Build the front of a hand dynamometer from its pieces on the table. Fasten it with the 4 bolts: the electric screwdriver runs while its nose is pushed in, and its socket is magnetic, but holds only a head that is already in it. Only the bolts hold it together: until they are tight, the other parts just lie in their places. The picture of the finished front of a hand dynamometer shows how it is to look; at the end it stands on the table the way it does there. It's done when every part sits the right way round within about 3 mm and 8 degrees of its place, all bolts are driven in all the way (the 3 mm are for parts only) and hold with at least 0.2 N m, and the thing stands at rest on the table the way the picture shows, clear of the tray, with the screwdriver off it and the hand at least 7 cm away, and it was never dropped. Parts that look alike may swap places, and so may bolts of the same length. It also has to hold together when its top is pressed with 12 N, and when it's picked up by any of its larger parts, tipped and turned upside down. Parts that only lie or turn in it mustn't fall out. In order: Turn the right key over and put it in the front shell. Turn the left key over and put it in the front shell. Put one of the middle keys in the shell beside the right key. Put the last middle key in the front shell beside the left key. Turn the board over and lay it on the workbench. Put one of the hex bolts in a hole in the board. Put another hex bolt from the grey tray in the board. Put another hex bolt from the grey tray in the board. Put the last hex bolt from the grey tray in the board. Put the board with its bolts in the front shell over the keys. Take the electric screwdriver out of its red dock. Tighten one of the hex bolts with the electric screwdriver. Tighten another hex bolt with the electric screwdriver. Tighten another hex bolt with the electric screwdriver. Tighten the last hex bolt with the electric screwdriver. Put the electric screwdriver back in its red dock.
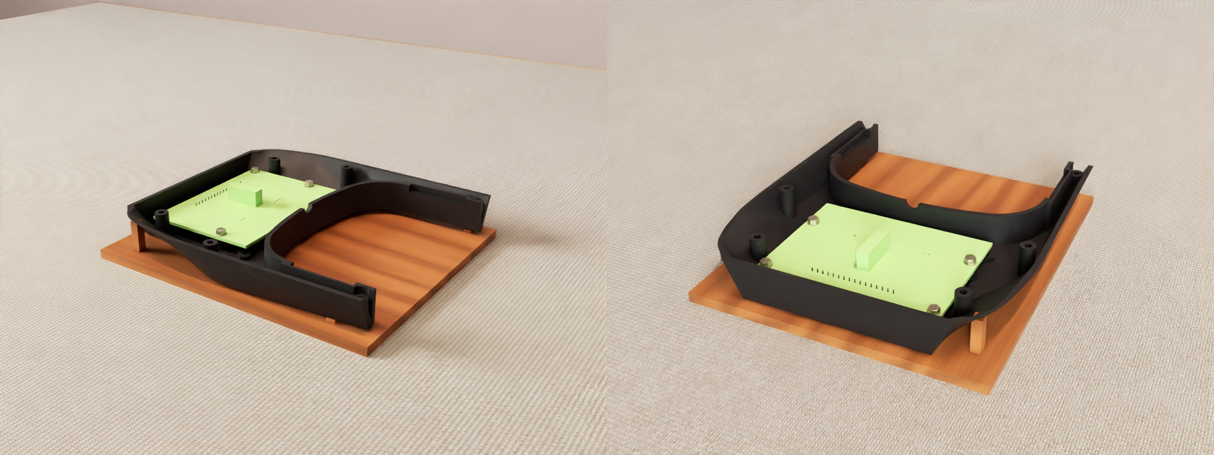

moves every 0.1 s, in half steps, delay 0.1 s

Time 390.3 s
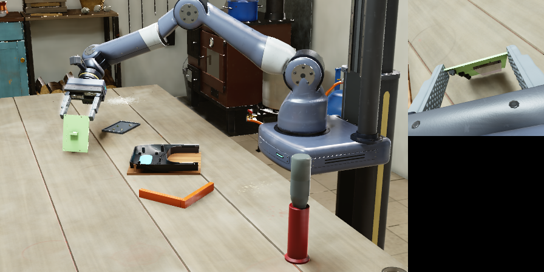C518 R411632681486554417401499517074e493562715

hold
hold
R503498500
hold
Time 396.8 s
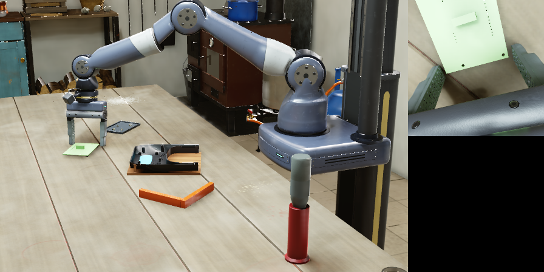C518 R414657701498599486401501517090e491562704

hold
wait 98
R503494500
R503486500
R503476500
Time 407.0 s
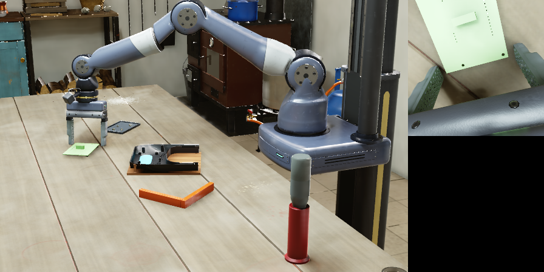C518 R414656701498599486401500517090e492561704

R503468502499500502500
R507460510492498501500
R515458523483496500460
R525462543470496500460
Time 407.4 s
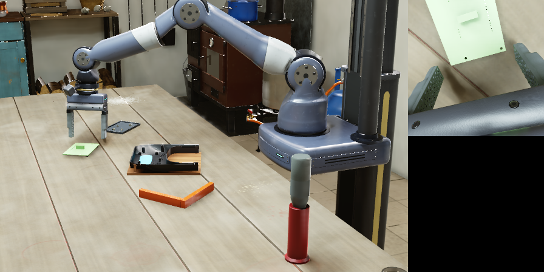C518 R415649702498598482401501516090e494557707

R534468559456494503460
R538478570446492503460
R540490574442490502463
R542504575440492504500
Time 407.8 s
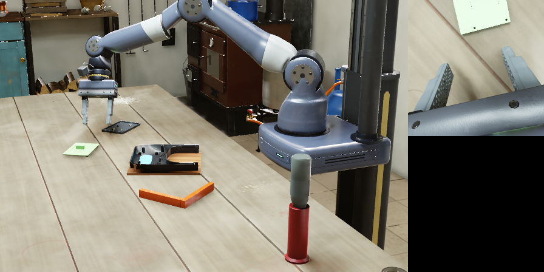C518 R423643717498584446400504509050e497559725

R543514576441492506500
R541520572446494505500
R539526566452494505500
R531526550463496503500
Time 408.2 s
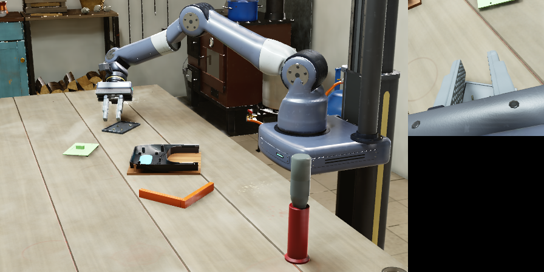C518 R432647734498555417400502503031e498577743

R522522531476498502500
R514512515487498501500
hold
R501500498500500500500
